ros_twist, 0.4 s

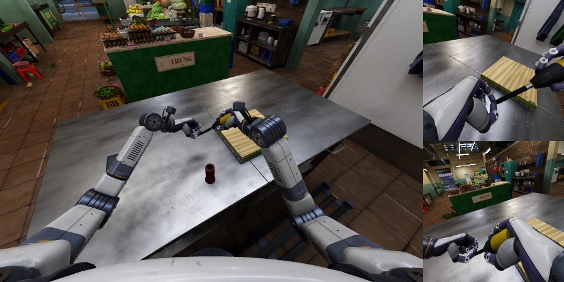R 557 -31 227, 27 70 -67, 96 -24 14, 27, tips 15 24 124, 24 65 125, 5 66 125, -10 43 56, -22 42 51. L 589 52 127, -24 -71 -66, -96 28 5, 0, tips 17 -40 106, 20 -53 108, 7 -45 64, -10 -42 58, -21 -41 52. Base. Head 0 48. Camera 129 0 599, 67 0 -74, 0 -100 0

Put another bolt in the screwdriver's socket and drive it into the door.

right_twist: {linear: {x: 0.000, y: 0.000, z: 0.000}, angular: {x: 0.00, y: 0.00, z: 0.00}}
right_gripper: {position: 0.012}
right_thumb: {thumb_x: 0.000, thumb_y: 0.000, thumb_z: 0.000}
right_index: {index_x: 0.000, index_y: 0.000, index_z: 0.000}
right_middle: {middle_x: 0.000, middle_y: 0.000, middle_z: 0.000}
right_ring: {ring_x: 0.000, ring_y: 0.000, ring_z: 0.000}
right_little: {little_x: 0.000, little_y: 0.000, little_z: 0.000}
left_twist: {linear: {x: -0.011, y: 0.004, z: -0.001}, angular: {x: 0.00, y: 0.00, z: 0.00}}
left_gripper: {position: 0.000}
left_thumb: {thumb_x: 0.000, thumb_y: 0.000, thumb_z: 0.000}
left_index: {index_x: 0.000, index_y: 0.000, index_z: 0.000}
left_middle: {middle_x: 0.000, middle_y: 0.000, middle_z: 0.000}
left_ring: {ring_x: 0.000, ring_y: 0.000, ring_z: 0.000}
left_little: {little_x: 0.000, little_y: 0.000, little_z: 0.000}
cmd_vel: {linear: {x: 0.000, y: 0.000}, angular: {z: 0.000}}
head: {pan: 0.00, tilt: 0.00}
